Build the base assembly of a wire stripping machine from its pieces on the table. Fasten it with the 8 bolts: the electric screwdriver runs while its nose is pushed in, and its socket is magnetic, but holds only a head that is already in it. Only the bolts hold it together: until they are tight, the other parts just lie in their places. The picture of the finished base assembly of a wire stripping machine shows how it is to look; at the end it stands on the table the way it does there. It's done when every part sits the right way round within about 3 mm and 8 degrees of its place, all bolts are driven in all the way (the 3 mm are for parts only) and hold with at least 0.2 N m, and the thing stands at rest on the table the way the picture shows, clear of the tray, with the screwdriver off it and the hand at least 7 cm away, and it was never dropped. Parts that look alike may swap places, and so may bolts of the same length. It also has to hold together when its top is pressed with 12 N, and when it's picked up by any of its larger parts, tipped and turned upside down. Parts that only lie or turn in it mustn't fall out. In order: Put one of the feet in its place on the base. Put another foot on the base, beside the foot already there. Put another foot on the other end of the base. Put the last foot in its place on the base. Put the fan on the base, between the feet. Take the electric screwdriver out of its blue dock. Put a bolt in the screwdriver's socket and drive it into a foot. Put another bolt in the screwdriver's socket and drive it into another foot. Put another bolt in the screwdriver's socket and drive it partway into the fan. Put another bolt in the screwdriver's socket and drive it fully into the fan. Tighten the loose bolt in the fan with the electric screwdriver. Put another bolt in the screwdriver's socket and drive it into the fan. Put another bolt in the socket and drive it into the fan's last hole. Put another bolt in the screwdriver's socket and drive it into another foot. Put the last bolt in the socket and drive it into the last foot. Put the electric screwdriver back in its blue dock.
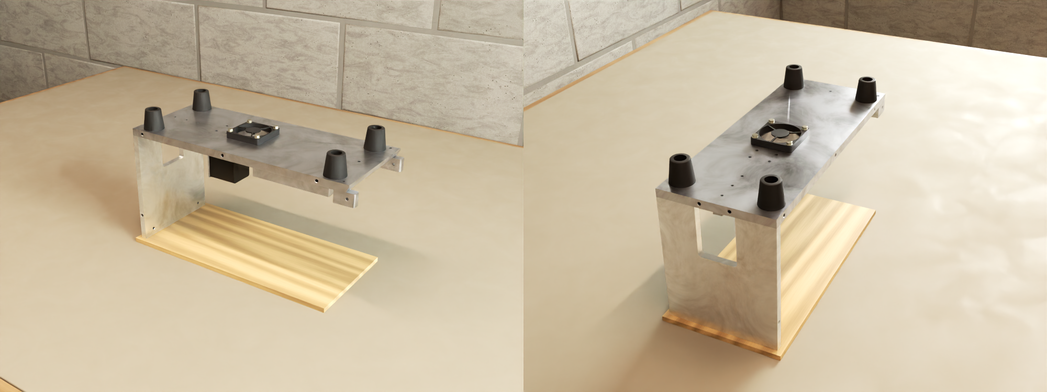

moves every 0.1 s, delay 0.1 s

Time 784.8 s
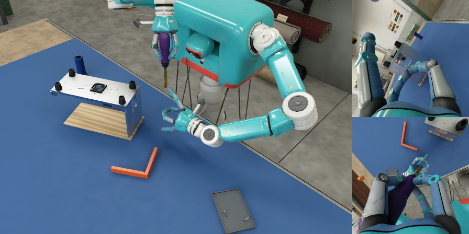C542 R493640482503591459565529570023t500478621i516500618m500515618r480500620e447619554 L492695480424500565564522574000t500505611i585500617m500496611r415500617e597662441

R501520501500486500500i480489488m497488494r531490478
R502523501500484500500i480489488m497488494r531490478
R500521501500486500500i480489488m497488494r531490478
R499517501500488500500i480489488m497488494r531490478
R500512500499491500500i480489488m497488494r531490478
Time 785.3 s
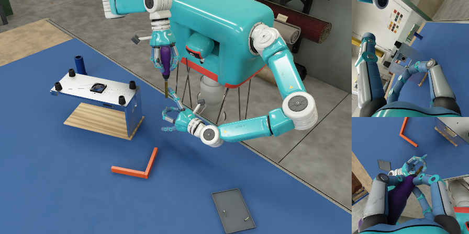C542 R493653481513592462545528584023t500478621i516500618m500515618r480500620e443629555 L492695480424500565564522574000t500505611i585500617m500496611r415500617e597662441

R501507500499495500500i480489488m497488494r531490478
R501502501500498500500i480489488m497488494r531490478
Ri480489488m497488494r531490478
Ri480489488m497488494r531490478
Ri480489488m497488494r531490478
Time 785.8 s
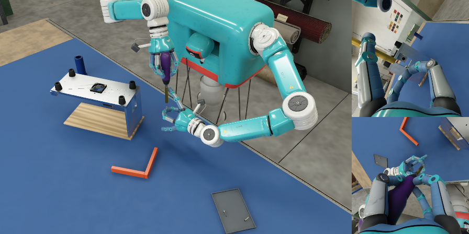C542 R492656481516592463539529587023t500478621i516500618m500515618r480500620e442631555 L492695480424500565564522574000t500505611i585500617m500496611r415500617e597662441

Ri480489488m497488494r531490478
Ri480489488m497488494r531490478
Ri480489488m497488494r531490478
Ri480489488m497488494r531490478
Ri480489488m497488494r531490478
Ri480489488m497488494r531490478
Ri480489488m497488494r531490478
Ri480489488m497488494r531490478
Ri480489488m497488494r531490478
Ri480489488m497488494r531490478
Ri480489488m497488494r531490478
Ri480489488m497488494r531490478
Ri480489488m497488494r531490478
Ri480489488m497488494r531490478
Ri480489488m497488494r531490478
Ri480489488m497488494r531490478
Ri480489488m497488494r531490478
Ri480489488m497488494r531490478
Ri480489488m497488494r531490478
Ri480489488m497488494r531490478
Ri480489488m497488494r531490478
Ri480489488m497488494r531490478
Ri480489488m497488494r531490478
Ri480489488m497488494r531490478
Ri480489488m497488494r531490478
Ri480489488m497488494r531490478
Ri480489488m497488494r531490478
Ri480489488m497488494r531490478
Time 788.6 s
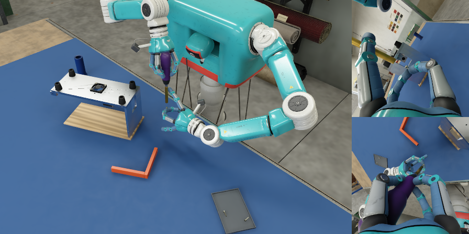C542 R492656481516592463539529587023t500478621i516500618m500515618r480500620e442631555 L492695480424500565564522574000t500505611i585500617m500496611r415500617e597662441

Ri480489488m497488494r531490478
Ri480489488m497488494r531490478
Ri480489488m497488494r531490478
Ri480489488m497488494r531490478
Ri480489488m497488494r531490478
Ri480489488m497488494r531490478
Ri480489488m497488494r531490478
Ri480489488m497488494r531490478
Ri480489488m497488494r531490478
Ri480489488m497488494r531490478
Ri480489488m497488494r531490478
Ri480489488m497488494r531490478
Ri480489488m497488494r531490478
Ri480489488m497488494r531490478
Ri480489488m497488494r531490478
Ri480489488m497488494r531490478
Ri480489488m497488494r531490478
Ri480489488m497488494r531490478
Ri480489488m497488494r531490478
Ri480489488m497488494r531490478
R500500501i480489488m497488494r531490478
R500503501i480489488m497488494r531490478
R501506501i480489488m497488494r531490478
R501507501i480489488m497488494r531490478
R501505501i480489488m497488494r531490478
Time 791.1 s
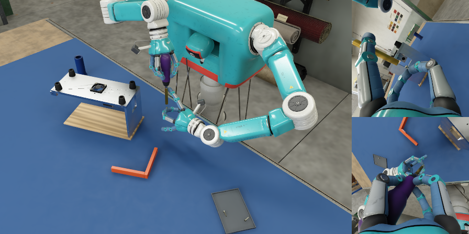C542 R493659481516592463539529587023t500478621i516500618m500515618r480500620e441633555 L492695480424500565564522574000t500505611i585500617m500496611r415500617e597662441

R501503501i480489488m497488494r531490478
R501501501i480489488m497488494r531490478
R501500501i480489488m497488494r531490478
R501499502i480489488m497488494r531490478
R502499502i480489488m497488494r531490478
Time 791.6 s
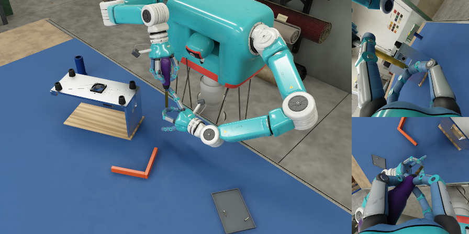C542 R493661481516592463539529587023t500478621i516500618m500515618r480500620e441634555 L492695480424500565564522574000t500505611i585500617m500496611r415500617e597662441

Ri480489488m497488494r531490478 L501498501
Ri480489488m497488494r531490478
R501498502i480489488m497488494r531490478
R500498502i480489488m497488494r531490478
R500498501i480489488m497488494r531490478
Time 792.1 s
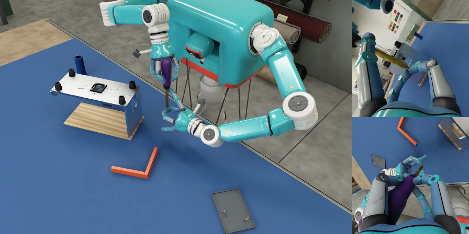C542 R493662482516592463539529587023t500478621i516500618m500515618r480500620e441634555 L492695480424500565564522574000t500505611i585500617m500496611r415500617e597662441

Ri480489488m497488494r531490478
R500498500i480489488m497488494r531490478
R500498500i480489488m497488494r531490478
R500498500i480489488m497488494r531490478
Ri480489487m497488493r531490477
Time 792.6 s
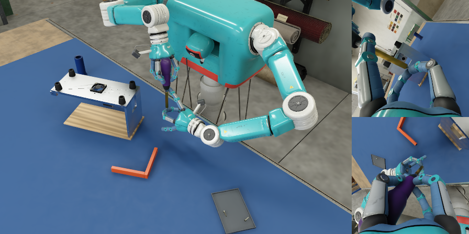C542 R493662481516592463539529587023t500478621i516500618m500515618r480500620e441635555 L492695480424500565564522574000t500505611i585500617m500496611r415500617e597662441

Ri480489488m497488494r531490478
Rt500526483i480489488m497488494r531490478
R501498501i480489488m497488494r531490478
Ri480489487m497488493r531490477
Ri480489487m497488493r531490477
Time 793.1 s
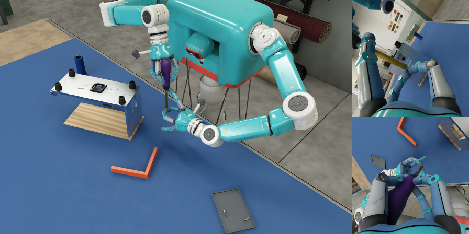C542 R492662481516591463539529587023t500478621i516500618m500515618r480500620e441635555 L492695480424500565564522574000t500505611i585500617m500496611r415500617e597662441

Ri480489487m497488493r531490477
Ri480489488m497488494r531490478
Ri480489488m497488494r531490478
Ri480489487m497488493r531490477
Ri480489487m497488493r531490477
Ri480489487m497488493r531490477
Ri480489488m497488494r531490478
Ri480489488m497488494r531490478
Ri480489487m497488493r531490477
Ri480489487m497488493r531490477
Ri480489487m497488493r531490477
Ri480489488m497488494r531490478
Ri480489488m497488494r531490478
Ri480489487m497488493r531490477
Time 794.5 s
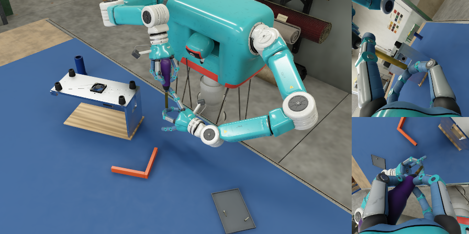C542 R492662481516591463539529587023t500478621i516500618m500515618r480500620e441635555 L492695480424500565564522574000t500505611i585500617m500496611r415500617e597662441

Ri480489487m497488493r531490477
Ri480489487m497488493r531490477
Ri480489488m497488494r531490478
Ri480489488m497488494r531490478
Ri480489487m497488493r531490477
Ri480489487m497488493r531490477
Ri480489487m497488493r531490477
Ri480489488m497488494r531490478
Ri480489488m497488494r531490478
Ri480489487m497488493r531490477
Ri480489487m497488493r531490477
Rt500526482i480489487m497488493r531490477
Ri480489488m497488494r531490478
Ri480489488m497488494r531490478
Ri480489488m496488494r531490478
Rt500526483i480489488m496488494r531490478
Ri480489488m496488494r531490478
Ri480489487m496488493r531490477
Ri480489487m496488493r531490477
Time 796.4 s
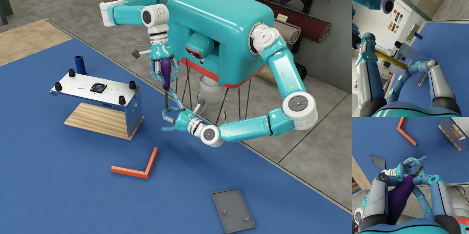C542 R492662481516591463539529587023t500478621i516500618m500515618r480500620e441635555 L492695480424500565564522574000t500505611i585500617m500496611r415500617e597662441

Ri480489487m496488493r531490477
Ri480489488m496488494r531490478
Ri480489488m496488494r531490478
Ri480489487m496488493r531490477
Ri480489487m496488493r531490477
Rt500526482i480489487m496488493r531490477
Ri480489488m496488494r531490478
Ri480489488m496488494r531490478
Ri480489488m496488494r531490478
Ri480489488m496488494r531490478
Rt500526483i480489488m496488494r531490478
Ri480489488m496488494r531490478
Ri480489487m496488493r531490477
Ri480489487m496488493r531490477
Ri480489487m496488493r531490477
Ri480489488m496488494r531490478
Ri480489488m496488494r531490478
Ri480489487m496488493r531490477
Ri480489487m496488493r531490477
Rt500526482i480489487m496488493r531490477
Ri480489488m496488494r531490478
Ri480489488m496488494r531490478
Ri480489488m496488494r531490478
Ri480489488m496488494r531490478
Ri480489488m496488494r531490478
Rt500526483i480489488m496488494r531490478
Ri480489488m496488494r531490478
Ri480489487m496488493r531490477 Lt500498499m500504498
Ri480489487m496488493r531490477 Lt500499499m500501499
Ri480489487m496488493r531490477 Lt500501500m500499500
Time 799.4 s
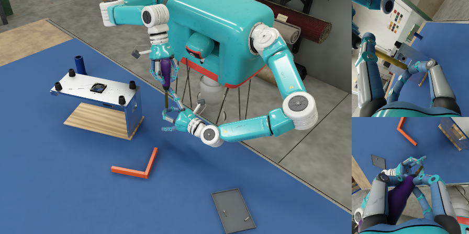C542 R492662481515591463539529587023t500478621i516500618m500515618r480500620e441635555 L492695480424500565564522574000t500505611i585500617m500496611r415500617e597662441

Ri480489487m496488493r531490477 Lt500503500m500497500
Ri480489487m496488493r531490477 Lt500504500m500496500
Rt500526482i480489487m496488493r531490477 Lt500505500i501500500m500494500
Ri480489487m496488493r531490477 Lt500506500i506500496m500493500r494500496
Ri480489488m496488494r531490478 Li507500494r492500494
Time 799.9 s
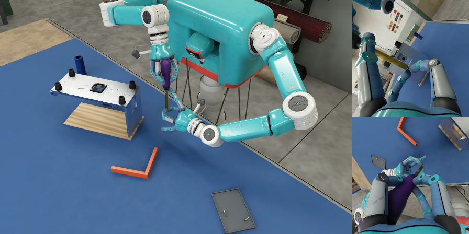C542 R493662481516592463539529587023t500478621i516500618m500515618r480500620e441635555 L492695480424500565564522574005t500510611i587500616m500491611r415500617e597662441

Ri480489488m496488494r531490478 Li504500497r492500494
Ri480489488m496488494r531490478 Li504500497r494500495
Ri480489488m496488494r531490478 Lr496500497
Ri480489488m496488494r531490478 Li503500497r497500498
Ri480489488m496488494r531490478 Li503500497
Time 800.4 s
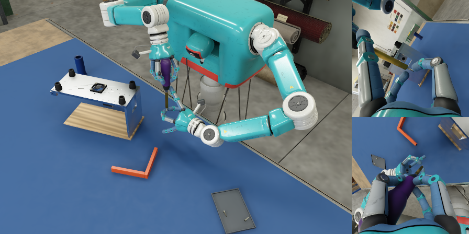C542 R492662481516592463539529587023t500478621i516500618m500515618r480500620e441635555 L492695480424500565564522574013t500513611i593500612m500487611r405500609e597662441

Ri480489487m496488493r531490477 Li503500497
Ri480489487m496488493r531490477 Li502500498
Ri480489488m496488494r531490478
Ri480489488m496488494r531490478 Li502500498
Ri480489488m496488494r531490478
Ri480489488m496488494r531490478
Ri480489488m496488494r531490478
Ri480489488m496488494r531490478
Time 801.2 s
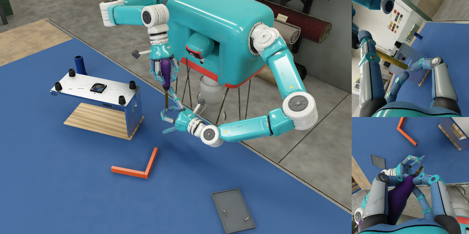C542 R492662481516592463539529587023t500478621i516500618m500515618r480500620e441635555 L492695480424500565564522574013t500513611i590500614m500487611r404500609e597662441

Ri480489488m496488494r531490478
Ri480489488m496488494r531490478
Ri480489488m496488494r531490478
Ri480489488m496488494r531490478
Ri480489487m496488493r531490477
Ri480489487m496488493r531490477
Ri480489488m496488494r531490478
Ri480489488m496488494r531490478
Ri480489488m496488494r531490478
Ri480489488m496488494r531490478
Ri480489488m496488494r531490478
Ri480489487m496488493r531490477
Ri480489487m496488493r531490477
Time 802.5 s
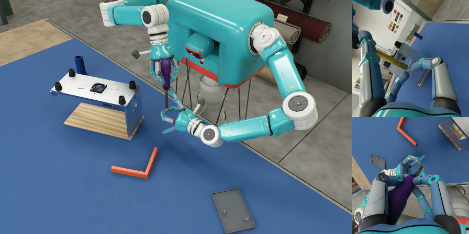C542 R492662481516592463539529587023t500478621i516500618m500515618r480500620e441635555 L492695480424500565564522574013t500513611i590500614m500487611r404500609e597662441

Ri480489488m496488494r531490478
Ri480489488m496488494r531490478
Ri480489488m496488494r531490478
Ri480489488m496488494r531490478
Ri480489487m496488493r531490477
Ri480489487m496488493r531490477
Ri480489488m496488494r531490478
Ri480489488m496488494r531490478
Ri480489488m496488494r531490478
Ri480489487m496488493r531490477
Ri480489487m496488493r531490477
Ri480489488m496488494r531490478
Ri480489488m496488494r531490478
Ri480489488m496488494r531490478
Ri480489487m496488493r531490477
Ri480489487m496488493r531490477
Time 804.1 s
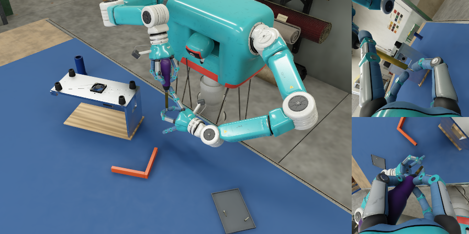C542 R492662481516592463539529587023t500478621i516500618m500515618r480500620e441635555 L492695480424500565564522574013t500513611i590500614m500487611r404500609e597662441

Ri480489488m496488494r531490478
Ri480489488m496488494r531490478
Ri480489488m496488494r531490478
Ri480489487m496488493r531490477
Ri480489487m496488493r531490477
Ri480489488m496488494r531490478
Ri480489488m496488494r531490478
Ri480489488m496488494r531490478
Ri480489487m496488493r531490477
Ri480489487m496488493r531490477
Ri480489488m496488494r531490478
Ri480489488m496488494r531490478
Ri480489488m496488494r531490478
Ri480489487m496488493r531490477 L501499500
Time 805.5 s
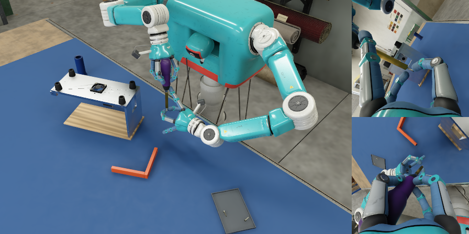C542 R492662481516592463539529587023t500478621i516500618m500515618r480500620e441635555 L492695480424500565564522574013t500513611i590500614m500487611r404500609e597662441

Ri480489487m496488493r531490477 L502499498
R500497501i480489488m496488494r531490478 L506499495
R499496501i480489488m496488494r531490478 L512498492
R496492502500501500500i480489488m496488494r531490478 L517499488497500502500
R491488503500502500500i480489487m496488493r531490477 L519499483492500504500i506500495
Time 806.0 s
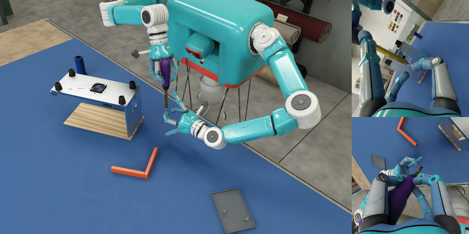C542 R491661481516592463540529587023t500478621i516500618m500515618r480500620e440634555 L496695476424500565563524573013t500513611i590500614m500487611r404500609e601660441

R483484504500505500500i480489487m496488493r531490477 L521499478485501506500t500499500m500502499
R476481506501509500500i480489487m496488493r531490477 L523498475478502509500t500497498i504500496m500505497r502500501
R469478508501512500500i480489488m496488494r531490478 L523497474471504512500t500495497i499500501m500508495r504500504
R464477510501515500500i480489488m496488494r531490478 L522498475465506514500t500495497i495500504m500508495r505500504
R459479511501518500500i480489488m496488494r531490478 L519499475461508516500t500496498i494500504m500506497r505500504
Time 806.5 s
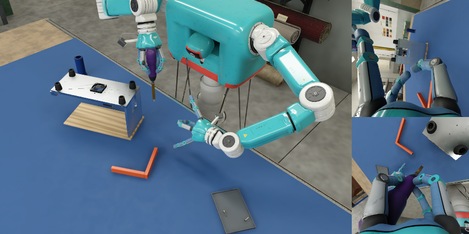C542 R477652485509592462556527579023t500478621i516500618m500515618r480500620e435629562 L508696462426516566558566548002t500509608i591500613m500494607r407500611e610653443

R457481510501519500500i480489487m496488493r531490477 L518499474460509516500t500497499i495500504r505500504
R456485509501519501500i480489487m496488493r531490477 L518498475460512516500t500503503i507500494m500494505r495500496
R455488510500519501500i480489488m496488494r531490478 L517499475460514516500
R454491511499520500500i480489488m496488494r531490478 L517499476460517516500t500503503i504500496
R454494511499520500500i480489488m496488494r531490478 L518499476461519515500i503500497
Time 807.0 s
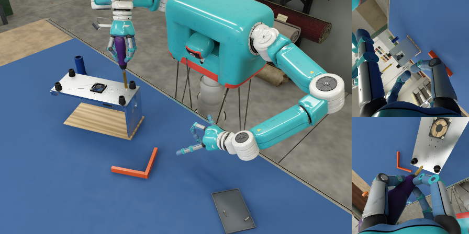C542 R451646490494592462581527553023t500478621i516500618m500515618r480500620e428625572 L518697447433542560533591473007t500510610i592500612m500490610r405500609e615647444

R459497509499517501500i480489487m496488493r531490477 L518499475462521514500i502500498
R465499507499514501500i480489487m496488493r531490477 L517500475463523513500i502500498
R473502506499511500500i480489488m496488494r531490478 L517501474464525513500
R480503505499508500500i480489488m496488494r531490478 L518501474465527512500
R489502503500505500500i480489488m496488494r531490478 L517501475466528510500
